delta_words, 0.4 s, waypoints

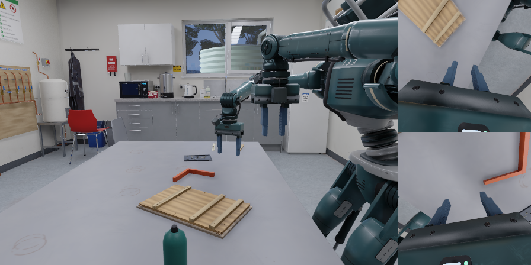R 119 279 1025, -1 100 0, -86 0 51, 70. L 193 126 664, 0 100 -1, 100 0 2, 34. Base. Camera 404, 0 19 98, 100 1 0

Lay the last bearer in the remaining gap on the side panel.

R right 39 down 7 away 156 ccw 4 L right 0 B500500500
